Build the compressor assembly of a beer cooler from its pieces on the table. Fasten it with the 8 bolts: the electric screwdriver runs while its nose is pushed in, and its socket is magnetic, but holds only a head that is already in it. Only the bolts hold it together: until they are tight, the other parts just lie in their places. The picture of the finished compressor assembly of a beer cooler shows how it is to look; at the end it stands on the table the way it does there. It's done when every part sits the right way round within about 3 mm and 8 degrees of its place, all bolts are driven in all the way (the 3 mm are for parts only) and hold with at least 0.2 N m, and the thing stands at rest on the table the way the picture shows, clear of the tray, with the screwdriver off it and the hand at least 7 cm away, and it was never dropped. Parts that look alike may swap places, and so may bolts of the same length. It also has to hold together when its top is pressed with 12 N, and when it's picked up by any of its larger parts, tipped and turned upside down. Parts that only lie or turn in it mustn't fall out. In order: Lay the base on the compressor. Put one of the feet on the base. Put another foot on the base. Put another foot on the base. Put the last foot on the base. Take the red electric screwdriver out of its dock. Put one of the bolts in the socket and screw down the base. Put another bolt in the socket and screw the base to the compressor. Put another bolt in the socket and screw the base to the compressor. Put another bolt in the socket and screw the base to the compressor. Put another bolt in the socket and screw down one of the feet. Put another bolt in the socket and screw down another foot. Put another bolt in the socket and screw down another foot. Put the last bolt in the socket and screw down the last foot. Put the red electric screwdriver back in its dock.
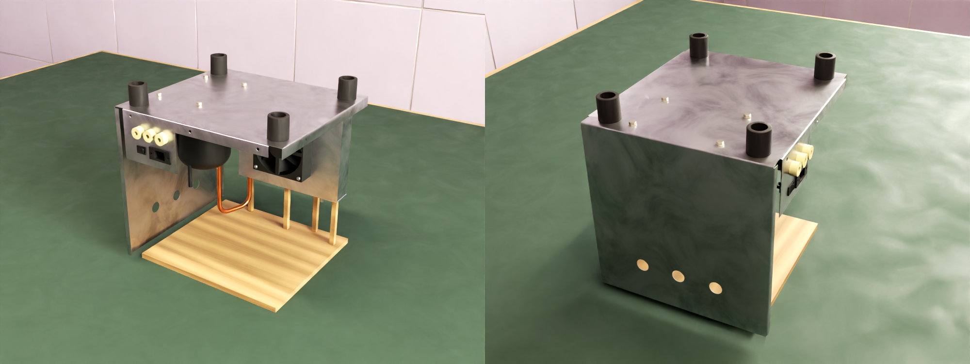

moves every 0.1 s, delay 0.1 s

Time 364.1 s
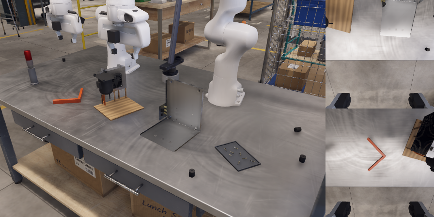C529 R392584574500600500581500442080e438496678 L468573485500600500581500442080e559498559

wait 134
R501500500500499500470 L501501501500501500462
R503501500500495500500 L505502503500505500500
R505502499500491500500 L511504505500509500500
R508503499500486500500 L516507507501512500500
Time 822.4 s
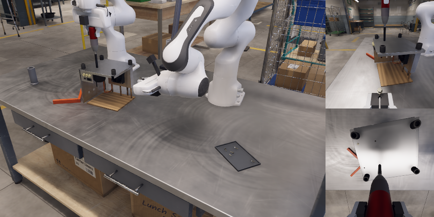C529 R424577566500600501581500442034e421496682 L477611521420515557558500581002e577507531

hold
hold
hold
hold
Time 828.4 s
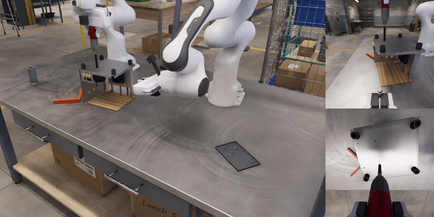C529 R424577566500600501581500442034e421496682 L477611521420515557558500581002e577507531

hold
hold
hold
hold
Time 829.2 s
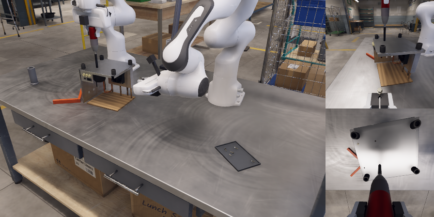C529 R424577566500600501581500442034e421496682 L477611521420515557558500581002e577507531

hold
hold
hold
hold
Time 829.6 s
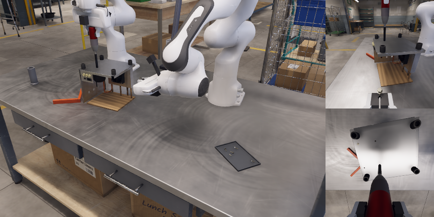C529 R424577566500600501581500442034e421496682 L477611521420515557558500581002e577507531

hold
hold
hold
hold
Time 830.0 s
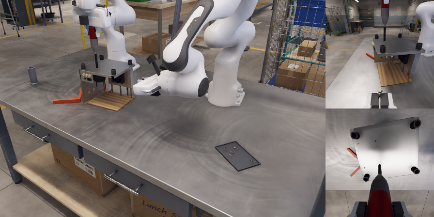C529 R424577566500600501581500442034e421496682 L477611521420515557558500581002e577507531

hold
hold
hold
hold
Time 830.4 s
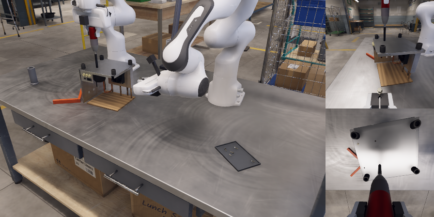C529 R424577566500600501581500442034e421496682 L477611521420515557558500581002e577507531

hold
hold
hold
hold
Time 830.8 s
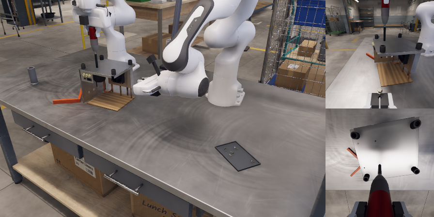C529 R424577566500600501581500442034e421496682 L477611521420515557558500581002e577507531

hold
hold
hold
hold
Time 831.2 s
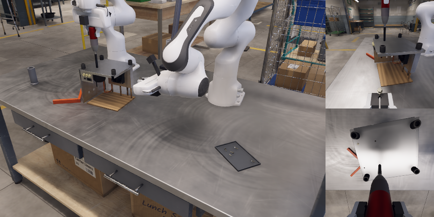C529 R424577566500600501581500442034e421496682 L477611521420515557558500581002e577507531

hold
hold
hold
hold
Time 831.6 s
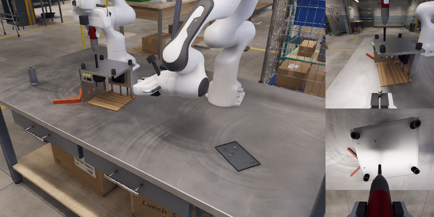C529 R424577566500600501581500442034e421496682 L477611521420515557558500581002e577507531

hold
hold
hold
hold
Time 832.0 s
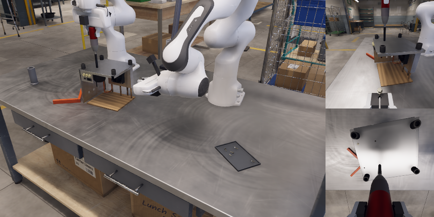C529 R424577566500600501581500442034e421496682 L477611521420515557558500581002e577507531

hold
hold
hold
hold
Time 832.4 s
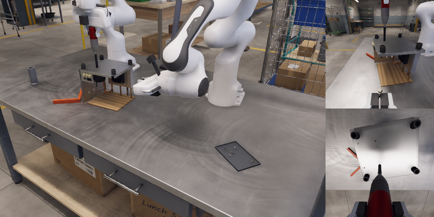C529 R424577566500600501581500442034e421496682 L477611521420515557558500581002e577507531

hold
hold
hold
hold
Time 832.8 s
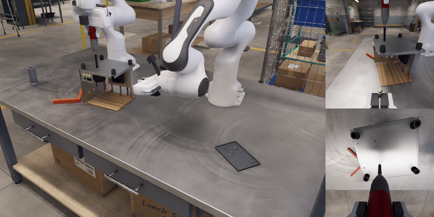C529 R424577566500600501581500442034e421496682 L477611521420515557558500581002e577507531

hold
hold
hold
hold
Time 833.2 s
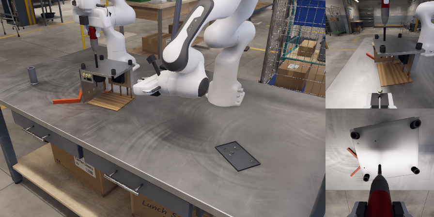C529 R424577566500600501581500442034e421496682 L477611521420515557558500581002e577507531

hold
hold
hold
hold
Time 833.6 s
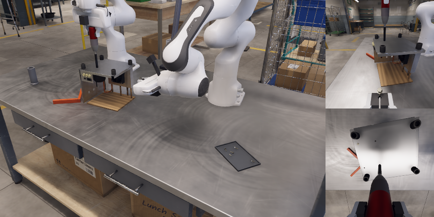C529 R424577566500600501581500442034e421496682 L477611521420515557558500581002e577507531

hold
hold
hold
hold
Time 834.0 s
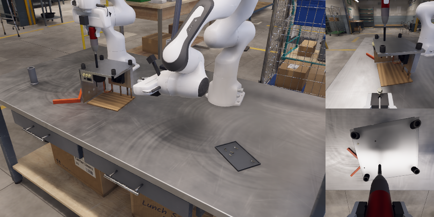C529 R424577566500600501581500442034e421496682 L477611521420515557558500581002e577507531

hold
hold
hold
R500500500
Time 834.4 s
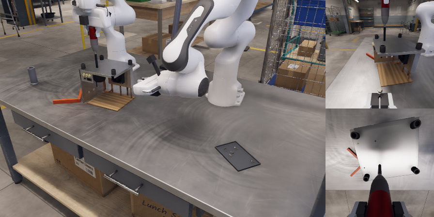C529 R424577566500600501581500442034e421496682 L477611521420515557558500581002e577507531

R500502500
R500503500
R500504500
R500504500
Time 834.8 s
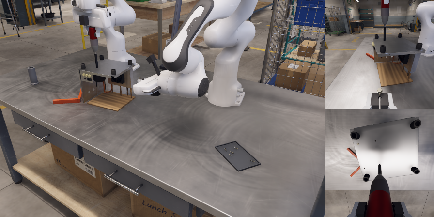C529 R424577566500600501581500442034e421496682 L477611521420515557558501581002e577507531

hold
hold
hold
hold
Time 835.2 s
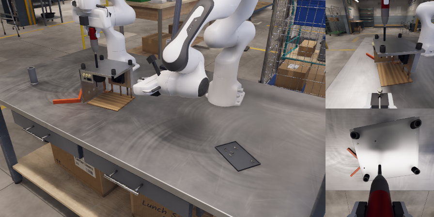C529 R424577566500600501581500442034e421496682 L477611521420515557558501581002e577507531

hold
R500503500
hold
hold
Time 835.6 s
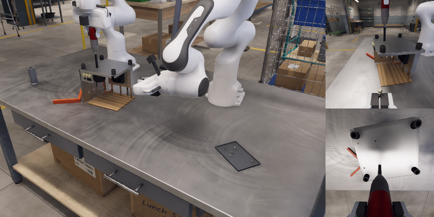C529 R424577566500600501582501442034e421496682 L477611521420515557558501581002e577507531

hold
hold
hold
hold
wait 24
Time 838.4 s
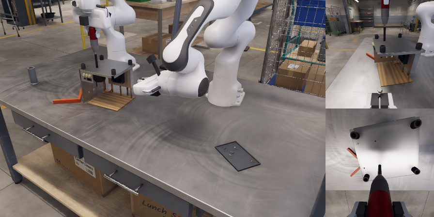C529 R424577566500600501581501442034e421496682 L477611521420515557558501581002e577507531

hold
hold
hold
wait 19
R500500501
